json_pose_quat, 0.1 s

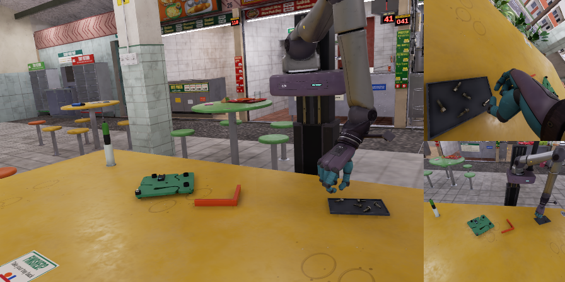R 386 218 40, -3 -6 -100, 92 -39 0, 7, tips 18 31 107, 18 63 107, 6 44 74, -9 40 66, -21 40 59. Base. Camera 1306 466 421, -79 -58 -22, -57 81 -8
{"arm": {"position": [0.386, 0.218, 0.040], "rotation": [0.018, 0.834, 0.550, -0.029], "gripper": 0.007, "thumb": [0.018, 0.031, 0.107], "index": [0.018, 0.063, 0.107], "middle": [0.006, 0.044, 0.074], "ring": [-0.009, 0.040, 0.066], "little": [-0.021, 0.040, 0.059]}, "base": [0.000, 0.000, 0.000]}

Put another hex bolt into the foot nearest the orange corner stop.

{"arm": {"position": [0.378, 0.247, 0.039], "rotation": [0.020, 0.815, 0.579, -0.029], "thumb": [0.018, 0.031, 0.106]}}
